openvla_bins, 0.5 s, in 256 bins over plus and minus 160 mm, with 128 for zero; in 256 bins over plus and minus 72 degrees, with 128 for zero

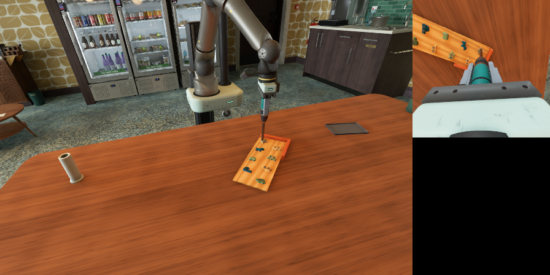R 240 -113 834, 8 85 53, 4 -53 85, 33. Base. Camera 522, -8 -85 -53

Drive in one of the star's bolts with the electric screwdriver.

128 130 129 128 128 128 53 128 128 128
